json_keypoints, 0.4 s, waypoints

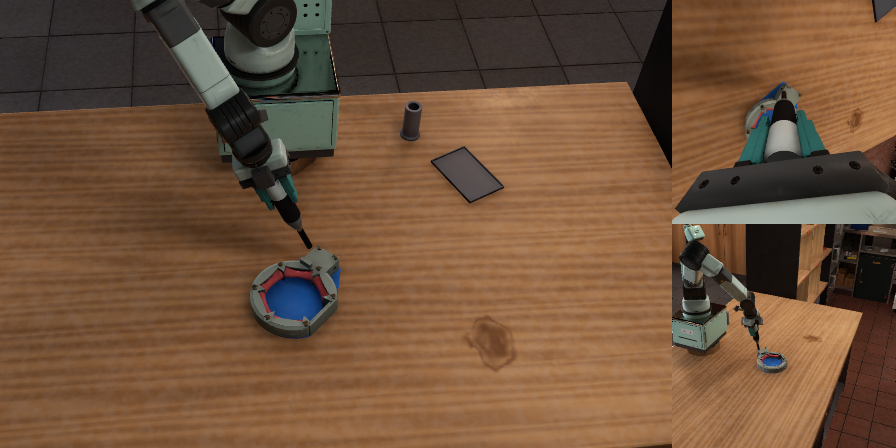R 339 -13 198, 0 35 -94, -1 94 35, 36. Camera 1486 -98 1429, -65 11 -75, 12 99 4
{"arm": {"points": [338.9, -55.4, 310.5, 339.3, -38.9, 188.4, 338.8, 13.1, 208.1]}}

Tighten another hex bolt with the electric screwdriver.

{"arm": {"points": [376.9, -63.6, 328.4, 377.5, -64.3, 206.2, 376.9, -19.3, 214.6]}}
